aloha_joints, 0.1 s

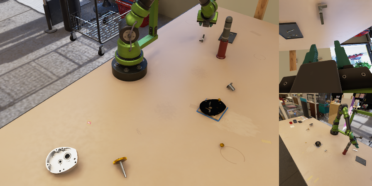R joints -45 27 16 113 57 38 57, 130 465 107, -32 62 -71, -90 -45 1, 42. Camera 749 -820 841, -48 57 -66, 77 64 0
[-0.789, 0.477, 0.283, 1.977, 0.992, 0.662, 0.987, 0.45]

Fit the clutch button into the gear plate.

[-0.756, 0.577, 0.345, 2.016, 1.292, 0.538, 0.738, 0.45]
